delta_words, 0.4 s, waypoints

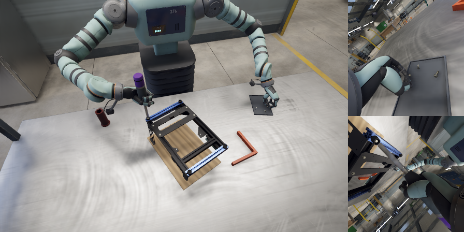R -92 474 456, 82 16 -54, 51 19 84, 0, tips 31 55 86, 16 28 61, 4 27 61. L 488 736 657, -4 98 -18, -62 12 78, 0, tips 15 -34 89, 16 -45 90, 6 -37 56. Base. Camera 744, -3 77 64, 100 4 0

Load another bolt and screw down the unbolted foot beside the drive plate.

R up 1 away 1 tipaway 0t497504498i501509484m501512485 L up 2 away 1t500499499i500501499m500500500 B500499500
